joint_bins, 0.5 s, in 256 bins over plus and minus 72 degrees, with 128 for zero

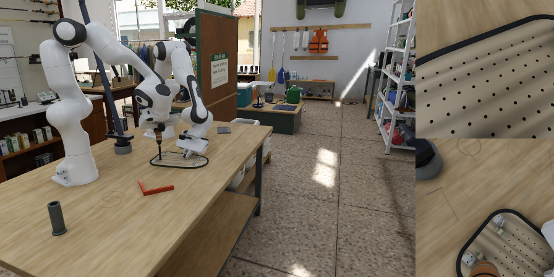R joints 19 -7 23 152 51 52 46, 296 -43 184, -42 38 -82, 68 74 -1, 33. L joints 35 28 -1 135 93 43 22, 410 34 25, -18 -69 -70, -96 27 -2, 0. Camera 1134 -1221 605, -40 86 -32, 91 42 -2

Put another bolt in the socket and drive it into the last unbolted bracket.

128 122 127 128 126 133 131 73 128 128 128 128 128 128 128 17
